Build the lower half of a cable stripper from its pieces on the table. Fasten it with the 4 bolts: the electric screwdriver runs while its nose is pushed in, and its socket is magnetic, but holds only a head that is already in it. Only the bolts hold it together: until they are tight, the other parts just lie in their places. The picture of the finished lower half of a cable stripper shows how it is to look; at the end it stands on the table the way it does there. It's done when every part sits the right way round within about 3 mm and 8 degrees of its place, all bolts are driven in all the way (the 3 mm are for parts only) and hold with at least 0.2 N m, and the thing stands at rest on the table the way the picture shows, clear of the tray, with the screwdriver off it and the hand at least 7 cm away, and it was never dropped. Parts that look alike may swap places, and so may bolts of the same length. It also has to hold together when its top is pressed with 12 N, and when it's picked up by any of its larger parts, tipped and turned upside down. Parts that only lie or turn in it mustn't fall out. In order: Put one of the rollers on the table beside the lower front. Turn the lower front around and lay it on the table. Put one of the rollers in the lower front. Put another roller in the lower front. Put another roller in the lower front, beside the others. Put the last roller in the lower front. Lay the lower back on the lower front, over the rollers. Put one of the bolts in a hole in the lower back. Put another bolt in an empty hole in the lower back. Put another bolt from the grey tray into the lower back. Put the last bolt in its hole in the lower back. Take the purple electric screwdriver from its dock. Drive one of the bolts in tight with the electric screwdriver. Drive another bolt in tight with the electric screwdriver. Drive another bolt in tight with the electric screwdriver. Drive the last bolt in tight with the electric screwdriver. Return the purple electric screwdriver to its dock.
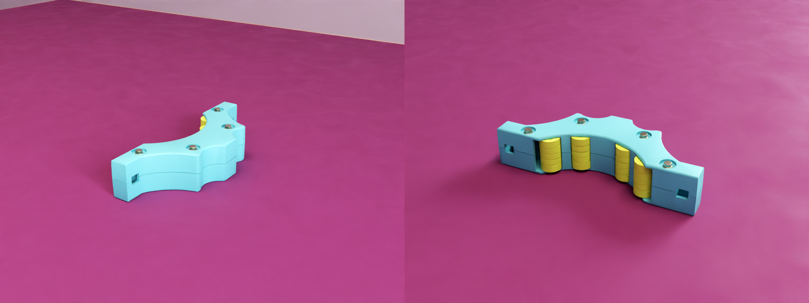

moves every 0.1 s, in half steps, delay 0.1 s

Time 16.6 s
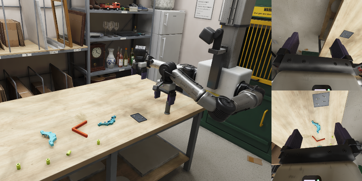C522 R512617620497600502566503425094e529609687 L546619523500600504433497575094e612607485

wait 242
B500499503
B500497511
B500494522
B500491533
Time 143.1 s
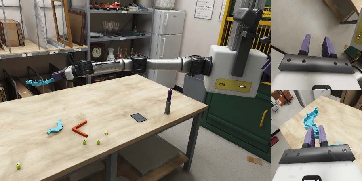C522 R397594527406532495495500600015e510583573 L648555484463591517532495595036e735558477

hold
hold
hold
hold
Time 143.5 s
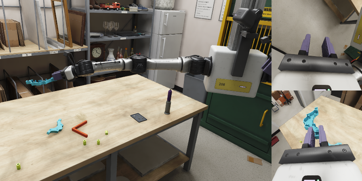C522 R397594527406532495495500600015e510583573 L648555484463591517532495595036e735558477

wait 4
B499499501
B496495505
B492490510
B487484516
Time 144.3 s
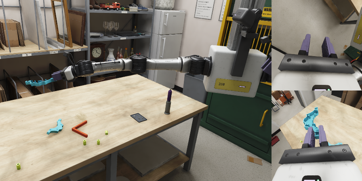C522 R397594526406532494494500600015e509583573 L648555485463591517531495595036e735558478

B482479521
B477474527
B472469532
B467465536
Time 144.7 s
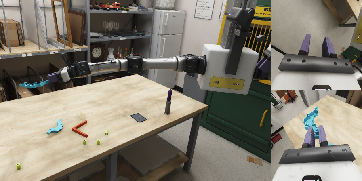C522 R393594517406532487487500599015e503583572 L647555494462591514524495597036e734558492

B462462540
B458460543
B454458546
B449458549
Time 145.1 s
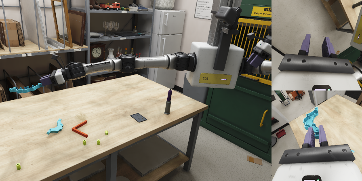C522 R389594504409532476475500597015e492583571 L644555512460591510512495599036e731558519

B445458551
B443458552
B441461552
B439464552
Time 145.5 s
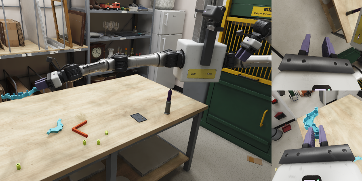C522 R390594490413532462460500592015e480583572 L640555538459591503497495600036e725558557

B439466551
B440470549
B442474547
B445477545
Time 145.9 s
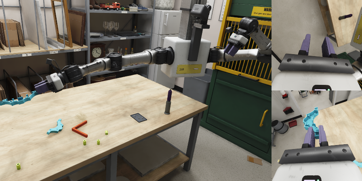C522 R395594480420532449446500584015e472583574 L636555565459591497482495598036e716558597

B448481541
B452485537
B458487533
B464490529
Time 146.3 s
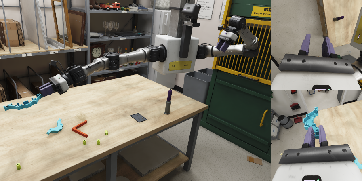C522 R404594475427532440437500577015e468583578 L632555589460591492470495595036e707558631

B470493524
B477495518
B484497513
B491499507
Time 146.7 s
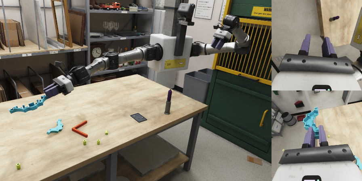C522 R410594473431532435432500573015e467583580 L630555602461591490463495593036e701558651

hold
hold
hold
hold
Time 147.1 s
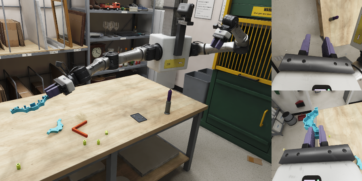C522 R411594472432532435431500572015e467583580 L630555603461591489463495593036e700558655

hold
hold
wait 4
R500500500 L500502500
R500510500 L500510500
